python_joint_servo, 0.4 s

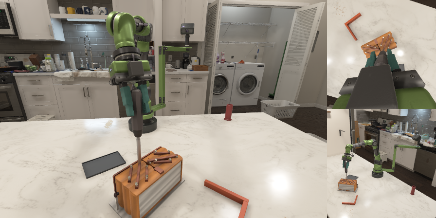R joints 25 16 -30 85 0 76 -63, 342 -339 280, 33 -11 -94, -31 -95 0, 33. Camera 634 -599 417, -59 74 -33, 78 62 0
arm.servo_j([0.445, 0.281, -0.526, 1.491, 0.004, 1.334, -1.107])
arm.gripper.move(0.033)

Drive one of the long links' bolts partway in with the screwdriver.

arm.servo_j([0.466, 0.304, -0.523, 1.458, 0.010, 1.375, -1.130])
arm.gripper.move(0.023)
